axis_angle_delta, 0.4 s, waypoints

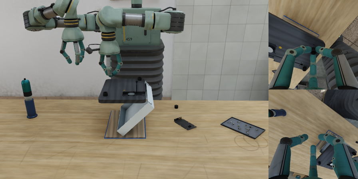R 424 -271 260, -1 0 -100, 0 100 0, 34, tips 0 -25 146, 22 13 147, -22 13 147. L 456 -108 210, -2 1 -100, -50 -86 0, 13, tips 0 16 145, 12 -7 144, -12 -7 144. Base. Camera 1417 37 515, -93 -4 -37, -4 100 -1

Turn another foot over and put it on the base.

right position: 0.0 0.1 0.0; rotation: -0.47 0.85 -0.23 0.1; index: 0.0 0.0 0.0; middle: 0.0 0.0 0.0
left position: 0.1 -0.4 -0.8; rotation: -0.68 -0.74 -0.01 0.3; gripper: 0.0; thumb: 0.0 -0.7 -0.3; index: -0.8 0.5 -0.4; middle: 0.8 0.6 -0.5
base: 0.0 0.0 0.0
